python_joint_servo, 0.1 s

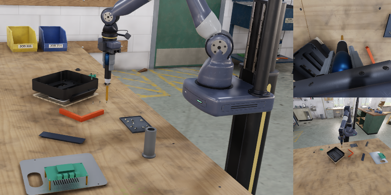R joints 33 41 86 0 54 -50, 453 -253 171, 0 0 -100, -29 96 0, 34. Torso joints 528. Base. Camera 1024 1420 664, -39 -86 -33, -92 39 8
arm.servo_j([0.572, 0.709, 1.496, 0.001, 0.942, -0.869])
arm.gripper.move(0.034)
torso.move(0.528)
base.move(0.000, 0.000, 0.000)

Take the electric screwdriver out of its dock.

arm.servo_j([0.572, 0.708, 1.497, 0.001, 0.942, -0.873])
arm.gripper.move(0.000)
